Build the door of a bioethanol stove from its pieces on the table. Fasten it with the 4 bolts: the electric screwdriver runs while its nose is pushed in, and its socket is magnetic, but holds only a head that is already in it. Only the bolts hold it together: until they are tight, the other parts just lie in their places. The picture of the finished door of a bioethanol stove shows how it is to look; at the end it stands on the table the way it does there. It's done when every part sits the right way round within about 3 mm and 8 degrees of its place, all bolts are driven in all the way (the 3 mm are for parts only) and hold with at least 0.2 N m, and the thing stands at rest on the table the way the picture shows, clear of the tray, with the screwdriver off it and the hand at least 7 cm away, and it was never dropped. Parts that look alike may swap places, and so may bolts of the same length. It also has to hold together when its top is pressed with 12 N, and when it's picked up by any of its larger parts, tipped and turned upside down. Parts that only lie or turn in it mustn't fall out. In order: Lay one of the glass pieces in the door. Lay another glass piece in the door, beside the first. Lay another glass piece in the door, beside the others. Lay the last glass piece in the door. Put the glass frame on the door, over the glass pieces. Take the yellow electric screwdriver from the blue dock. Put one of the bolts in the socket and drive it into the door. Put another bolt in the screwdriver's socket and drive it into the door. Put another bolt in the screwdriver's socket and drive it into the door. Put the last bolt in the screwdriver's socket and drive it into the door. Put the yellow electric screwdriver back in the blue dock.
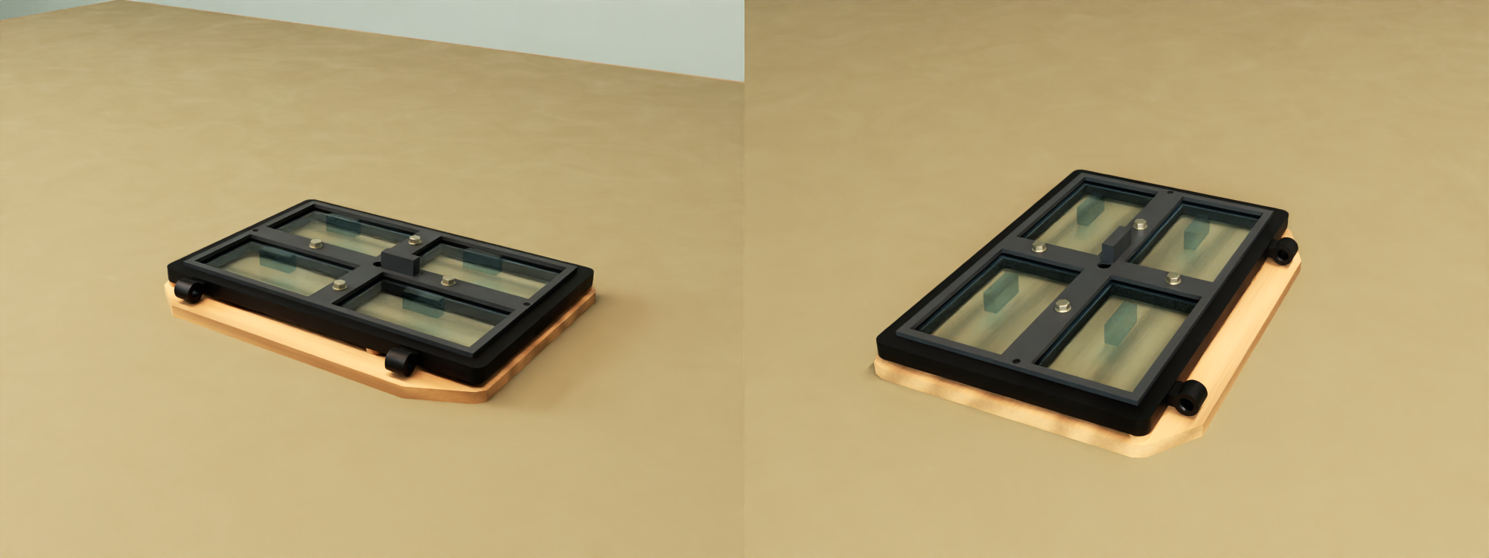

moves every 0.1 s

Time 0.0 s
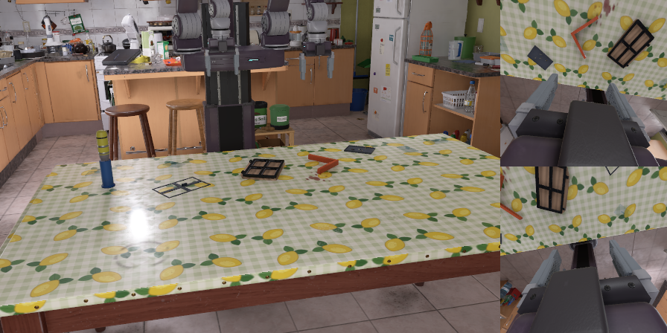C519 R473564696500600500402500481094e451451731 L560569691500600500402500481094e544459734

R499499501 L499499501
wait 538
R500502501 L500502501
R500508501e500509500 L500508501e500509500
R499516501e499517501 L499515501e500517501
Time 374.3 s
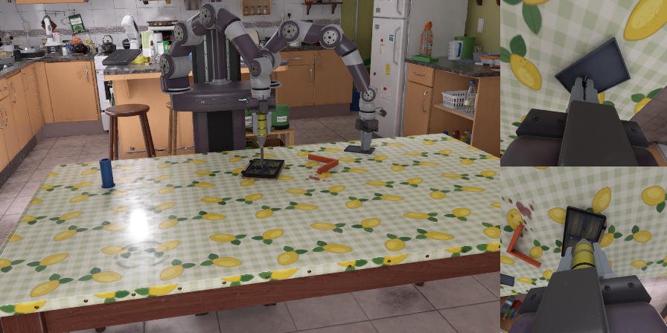C519 R508612656500600500402500481036e468510693 L617649722499600500465500594020e579534733

hold
L499497501
L499493500
L497490500500502499500
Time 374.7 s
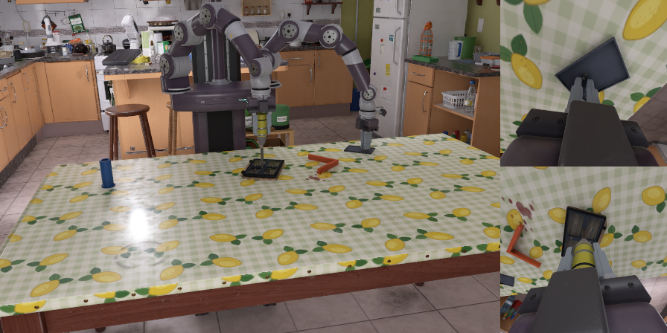C519 R508612656500600500402500481036e468510693 L617648722500600500465500594010e579534733

L494490500500505499500
L491493499500508500500
L489496498500511500500
L488499499500512500500
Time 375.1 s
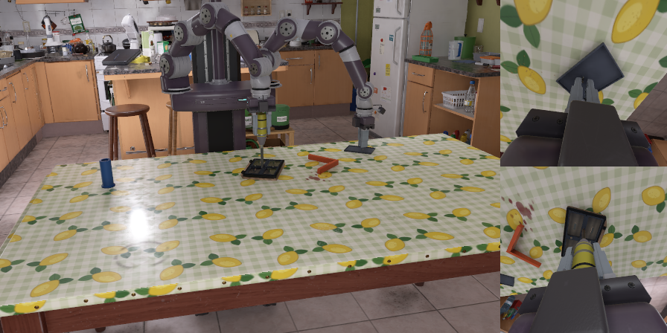C519 R508612656500600500402500481036e468510693 L613646721500600500478500597010e577530733

L490499499500511500500
L492499500500509501500
L495499500500506501500
L497499500499503500500
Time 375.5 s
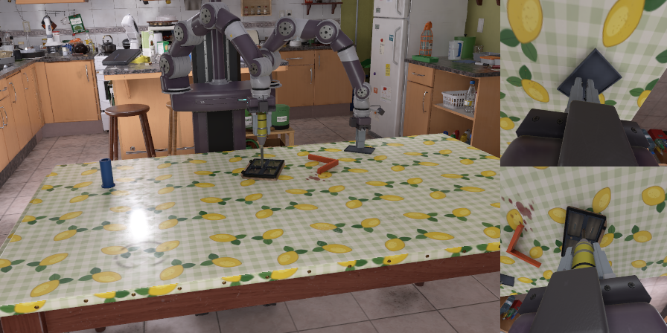C519 R508612656500600500402500481036e468510693 L611646721500600500489500599010e576529732

hold
L498498501500500500500
hold
L499499501
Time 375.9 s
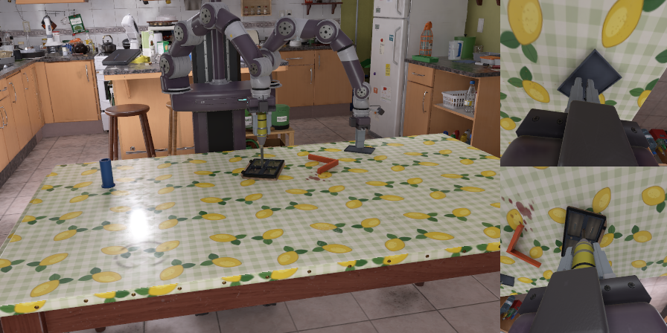C519 R508612656500600500402500481036e468510693 L611646721500600500490500599010e575529732

hold
hold
hold
hold
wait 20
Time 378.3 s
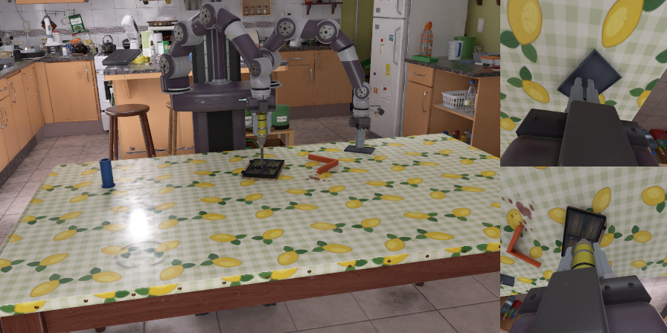C519 R508612656500600500402500481036e468510693 L611646721500600500490500599010e576529732

hold
hold
hold
hold
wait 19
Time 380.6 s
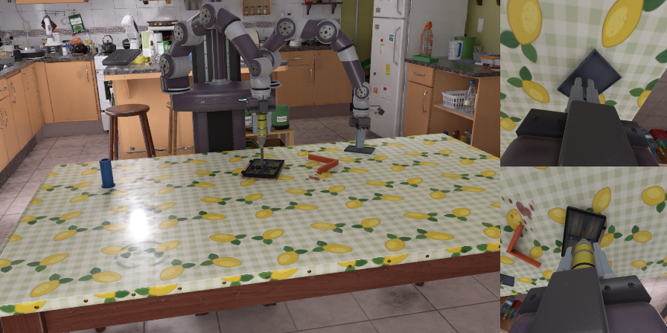C519 R508612656500600500402500481036e468510693 L611646721500600500490500599010e576529732

hold
hold
hold
hold
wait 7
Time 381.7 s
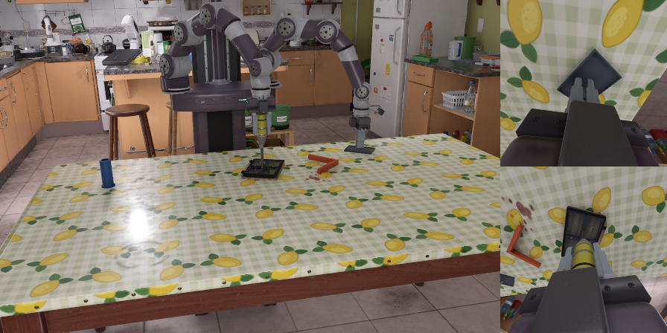C519 R508612656500600500402500481036e468510693 L611646721500600500490500599010e576529732

hold
hold
hold
hold
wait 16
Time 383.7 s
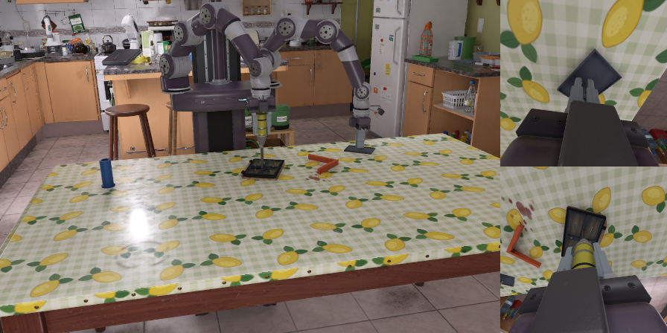C519 R508612656500600500402500481036e468510693 L611646721500600500490500599010e576529732

hold
L499499500500500500503
R498499501 L498501500500500500503
R498501501 L498503499500499500496
R498502501 L498505499
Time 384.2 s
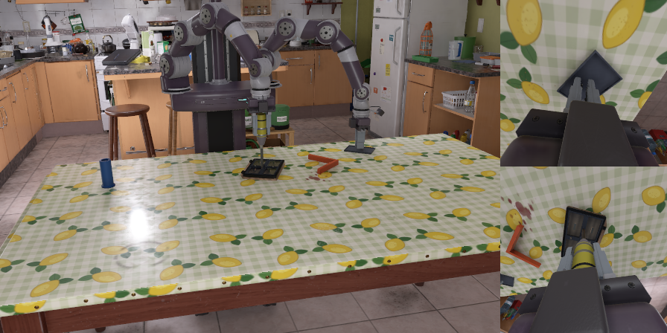C519 R507612656500600500402500481036e468511693 L610647720499600500489500599011e576530732

R499502501 L498506500
R499501501 L498505500
R499500501 L499504500
R498500501
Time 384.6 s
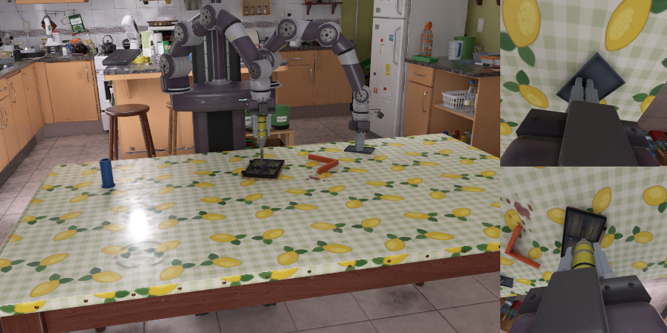C519 R507614656500600500402500481036e468511693 L610649720499600500489500599008e576532732

R499500501
R499500500
hold
hold
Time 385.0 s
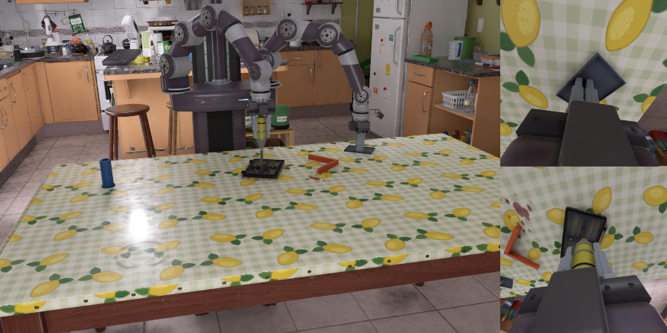C519 R507615656500600500402500481036e468512692 L610650720499600500489500599008e576532732

L499499501500499500492
hold
hold
hold
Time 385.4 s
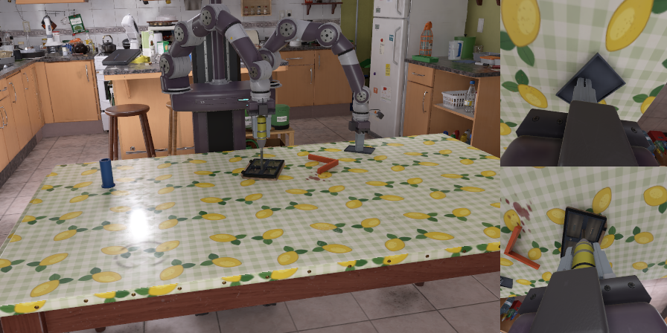C519 R507615656500600500402500481036e468512692 L610650720499600500488500599002e577532732

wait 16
R499499501
R499501501
R499502501
R499503501
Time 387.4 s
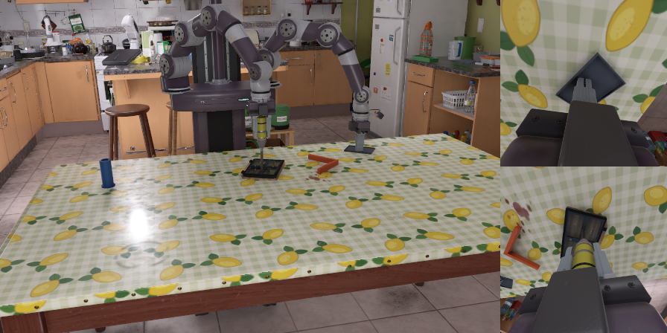C519 R507615656500600500402500481036e469512692 L610650720499600500488500599002e577532732

R499503502
hold
R498502501
hold
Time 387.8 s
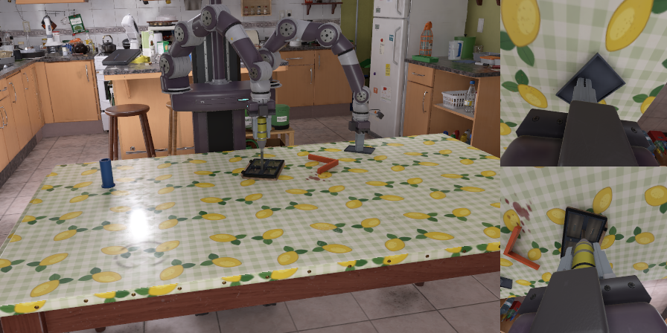C519 R507615656500600499402500481036e469512692 L610650720499600500488500599002e577532732

hold
hold
R499502501
R499503502
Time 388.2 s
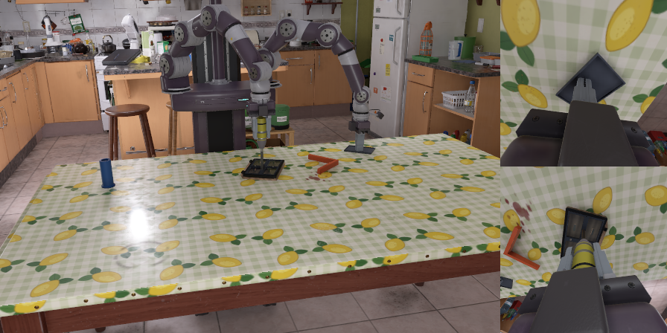C519 R507615656500600500402500481036e469512692 L610650720499600500488500599002e577532732

R498502502
hold
R498502501
hold
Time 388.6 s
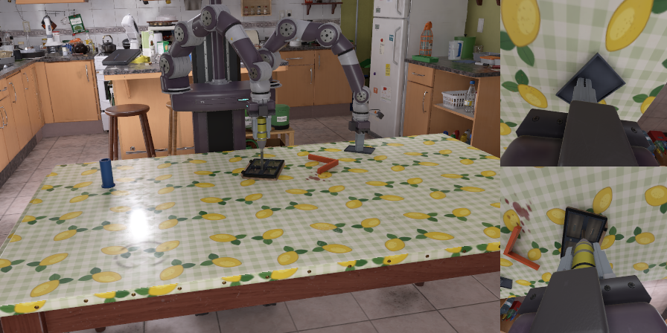C519 R507616656500600499402500481036e469512692 L610650720499600500488500599002e577532732

R498503501
hold
hold
hold
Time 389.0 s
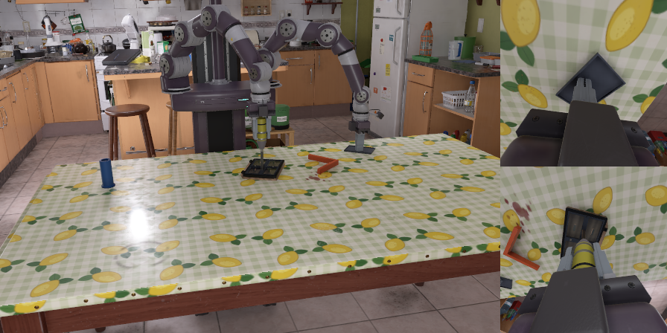C519 R507616656500600499402500481036e469512692 L610650720499600500488500599002e577532732

hold
hold
hold
hold
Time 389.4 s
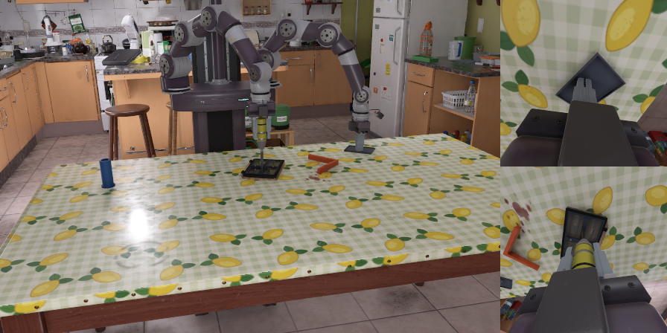C519 R507616656500600499402500481036e469513692 L610650720499600500488500599002e577532732

R499502501
hold
R498503502
hold
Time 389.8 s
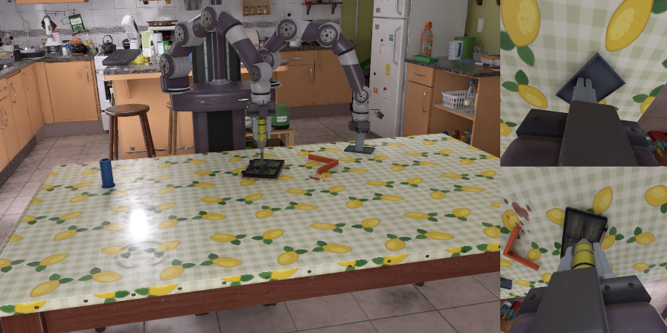C519 R507616656500600499402500481036e469513692 L610650720499600500488500599002e577532732

R498501501
R498502501
hold
hold
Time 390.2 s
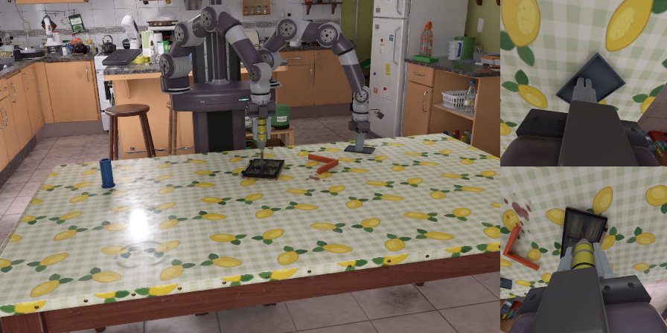C519 R507616656500600499402500481036e469513692 L610650720499600500488500599002e577532732

hold
hold
hold
R498503501
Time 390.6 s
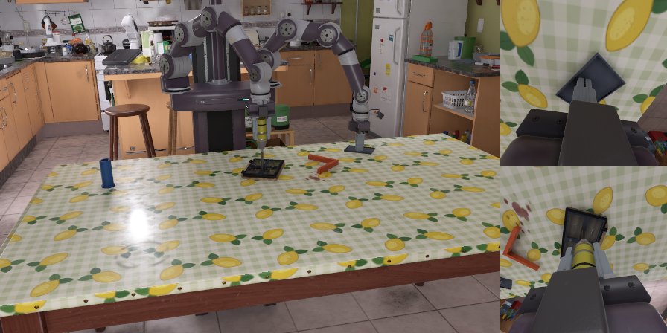C519 R507616656500600499402500481036e469513692 L610650720499600500488500599002e577532732

hold
hold
hold
hold
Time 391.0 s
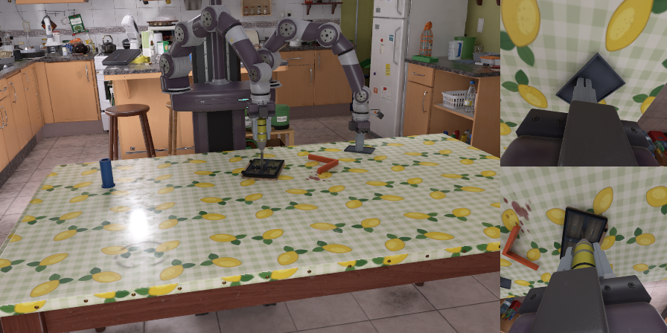C519 R507617656500600499402500480036e469513692 L610650720499600500488500599002e577532732

hold
hold
hold
hold
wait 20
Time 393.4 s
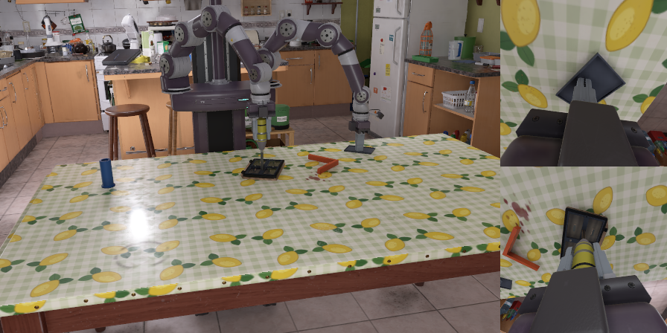C519 R507617656500600500402500481036e469513692 L610650720499600500488500599002e577532732

hold
hold
hold
hold
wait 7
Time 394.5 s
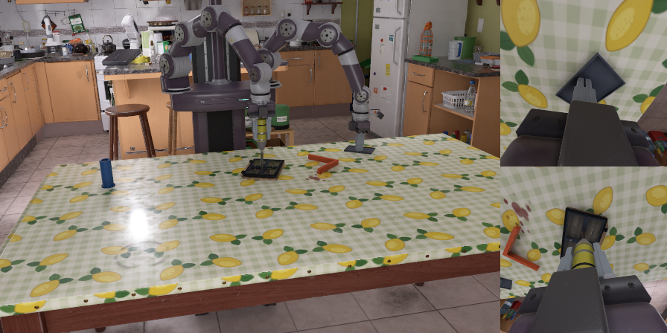C519 R507617656500600500402500481036e469513692 L610650720499600500488500599002e577532732

hold
hold
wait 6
R498501501 L499496500
R498499501 L499491501
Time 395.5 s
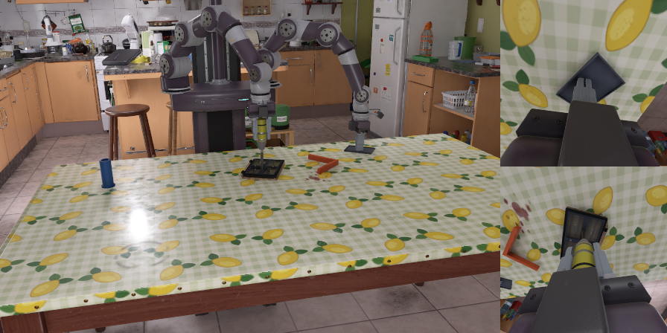C519 R507616656500600500402500481036e469513692 L610649720499600500488500599002e576532732

R498498501 L498483499500499500500
R498496502 L496476496500497500500
R498494502 L491474486500490502500
R498491501 L485475474500481504500
